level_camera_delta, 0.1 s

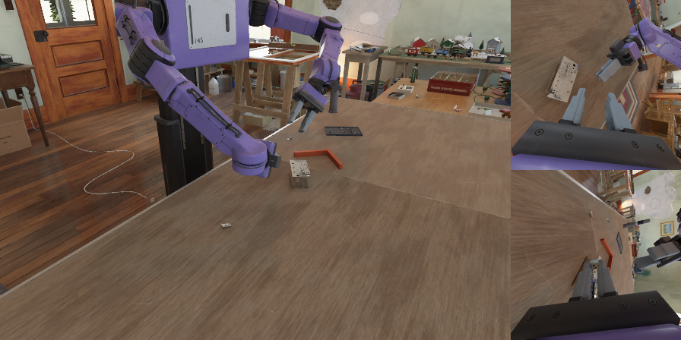R 47 431 933, 31 42 85, 22 -90 37, 12. L 126 355 1027, -46 64 -62, -78 -63 -7, 38. Base. Camera 524, 0 45 89, 100 0 0

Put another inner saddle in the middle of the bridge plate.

R508494509518511507488 L500500500 B500500500
